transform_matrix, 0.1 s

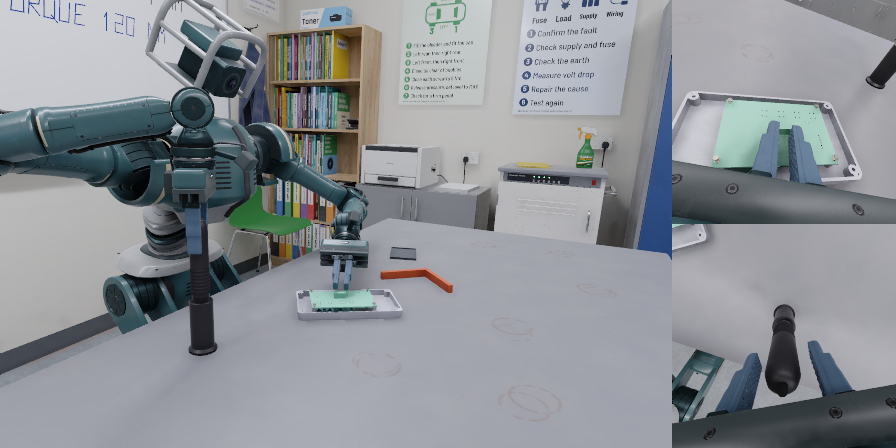R 329 -329 191, -1 0 -100, 58 -81 -1, 52. L 434 -24 47, 36 -83 -44, -92 -39 0, 12. Base. Camera 856 -839 379, -46 86 -22, 88 48 2
right matrix: 0.814 0.581 -0.007 0.329 0.581 -0.814 0.005 -0.329 -0.003 -0.008 -1.000 0.191; gripper: 0.052
left matrix: 0.171 -0.919 0.356 0.434 -0.402 -0.395 -0.826 -0.024 0.900 -0.002 -0.437 0.047; gripper: 0.012
base: 0.000 0.000 0.000

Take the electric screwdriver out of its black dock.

right matrix: 0.814 0.580 -0.006 0.329 0.581 -0.814 0.004 -0.329 -0.003 -0.007 -1.000 0.178
